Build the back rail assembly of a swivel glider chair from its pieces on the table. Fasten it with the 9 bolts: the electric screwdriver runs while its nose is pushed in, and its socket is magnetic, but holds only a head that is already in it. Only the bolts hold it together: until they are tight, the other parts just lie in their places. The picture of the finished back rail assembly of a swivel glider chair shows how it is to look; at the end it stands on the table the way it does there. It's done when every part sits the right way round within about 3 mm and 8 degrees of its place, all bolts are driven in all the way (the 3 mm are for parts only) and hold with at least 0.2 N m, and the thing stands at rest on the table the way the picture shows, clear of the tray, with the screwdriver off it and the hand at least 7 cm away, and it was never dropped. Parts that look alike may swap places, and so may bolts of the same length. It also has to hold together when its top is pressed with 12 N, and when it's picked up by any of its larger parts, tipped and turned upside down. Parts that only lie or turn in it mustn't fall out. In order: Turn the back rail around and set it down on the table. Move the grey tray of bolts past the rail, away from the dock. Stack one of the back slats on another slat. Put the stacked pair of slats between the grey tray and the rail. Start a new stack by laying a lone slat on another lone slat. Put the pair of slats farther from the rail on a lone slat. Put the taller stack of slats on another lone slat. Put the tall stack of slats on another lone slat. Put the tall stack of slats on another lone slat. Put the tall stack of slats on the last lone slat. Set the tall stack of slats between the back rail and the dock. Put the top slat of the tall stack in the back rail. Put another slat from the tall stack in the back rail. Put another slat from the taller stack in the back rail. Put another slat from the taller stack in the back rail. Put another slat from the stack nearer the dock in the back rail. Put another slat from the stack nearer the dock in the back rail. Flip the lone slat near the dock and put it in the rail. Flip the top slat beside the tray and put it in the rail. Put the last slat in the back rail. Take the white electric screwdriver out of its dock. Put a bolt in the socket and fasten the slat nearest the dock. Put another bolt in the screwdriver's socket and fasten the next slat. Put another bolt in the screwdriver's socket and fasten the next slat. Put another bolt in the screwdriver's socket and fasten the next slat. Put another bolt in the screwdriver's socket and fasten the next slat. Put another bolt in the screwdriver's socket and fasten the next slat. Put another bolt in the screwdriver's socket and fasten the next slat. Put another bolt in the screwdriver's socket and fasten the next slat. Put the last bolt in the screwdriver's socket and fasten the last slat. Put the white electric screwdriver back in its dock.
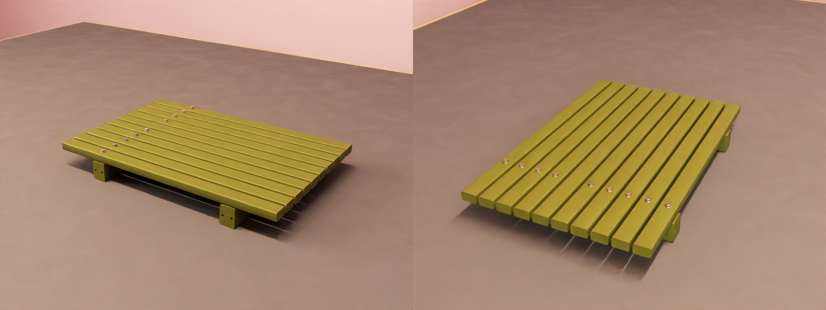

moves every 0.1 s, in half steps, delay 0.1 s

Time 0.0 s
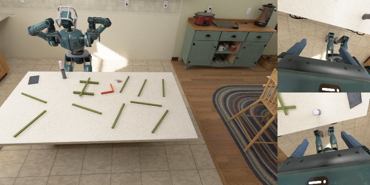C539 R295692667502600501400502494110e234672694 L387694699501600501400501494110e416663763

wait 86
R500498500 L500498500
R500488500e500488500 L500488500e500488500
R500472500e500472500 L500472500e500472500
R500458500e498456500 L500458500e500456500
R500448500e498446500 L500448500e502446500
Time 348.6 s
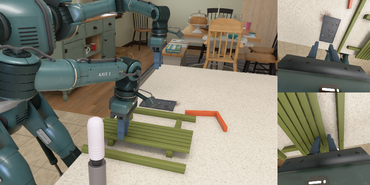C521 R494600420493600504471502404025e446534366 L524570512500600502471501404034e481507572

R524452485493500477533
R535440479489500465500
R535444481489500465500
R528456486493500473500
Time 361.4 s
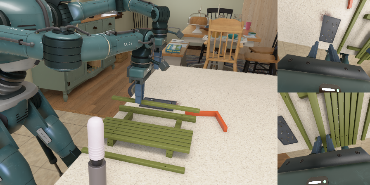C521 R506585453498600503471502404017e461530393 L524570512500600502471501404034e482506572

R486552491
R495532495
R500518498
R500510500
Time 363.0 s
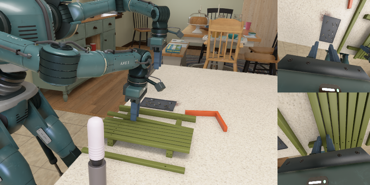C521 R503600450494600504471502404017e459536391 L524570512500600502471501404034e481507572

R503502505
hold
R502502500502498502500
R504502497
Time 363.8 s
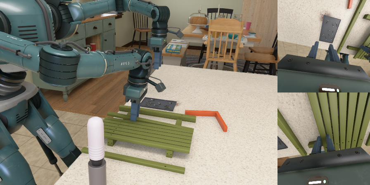C521 R503600450493600504471502404017e459536391 L524570512500600502471501404034e481507572

hold
hold
R500502500500500502515
R500502500500500502504
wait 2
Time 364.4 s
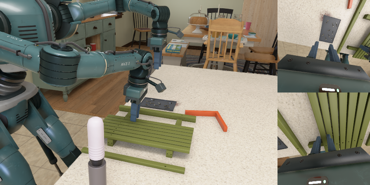C521 R503600450493600504471502404021e459537391 L524570512500600502471501404034e482507572

R500500500
hold
R500498500500500500504
R500494500
R504486499499500496527
R514470499496500489500
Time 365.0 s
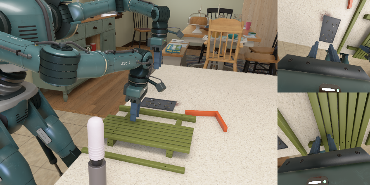C521 R503600450493600504471502404029e459536391 L524570512500600502471501404034e481507572

R526454499494502479533
R536442499492500469500
R540440498489500465500e503454495
R532454498490500471500
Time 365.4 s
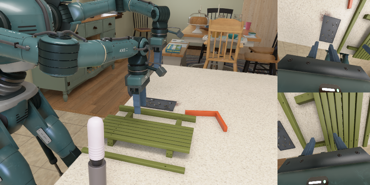C521 R509589450511599499471502404065e460530390 L524570512500600502471502404034e481507572

R520472498494500481500
R510488498
hold
hold
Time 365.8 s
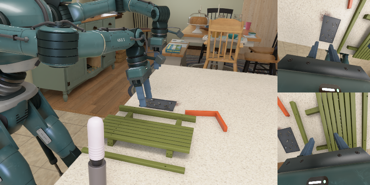C521 R513583449523597495471502404066e460525390 L524570512500600502471502404034e481507572

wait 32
R500500500500500500492
R494498489
R484496473501500504484
R471492449504500509500
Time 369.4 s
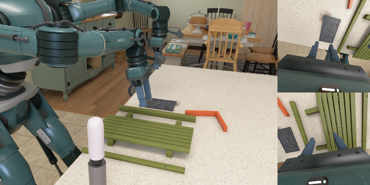C521 R512583449523597495472502404058e460525389 L524570512500600502471501404034e481507572

R459488425505500513492e465492427
R449488408503500516500
R447488409503500516494
R447488409505500517500
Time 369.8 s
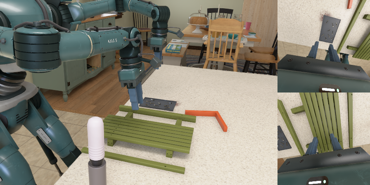C521 R504581433514599498471502404042e453524374 L524570512500600502471501404034e481507572

R447488409505500517500e441492430
R454492423503500516500
R466494443502502512500
R482496469
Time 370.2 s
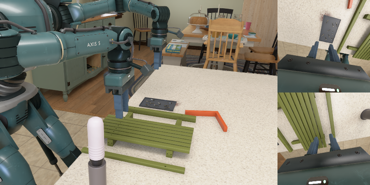C521 R493579414503600501471502404036e440523359 L524570512500600502471501404034e481507572

hold
hold
R500500500
hold
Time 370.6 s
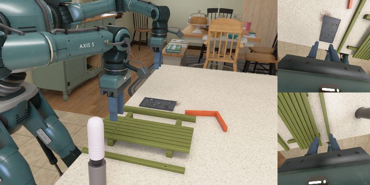C521 R490578410501600502470502404036e437523357 L524570512500600502471501404034e481507572

hold
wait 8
R500500500500500500497
R505514495500500500507
R512532487
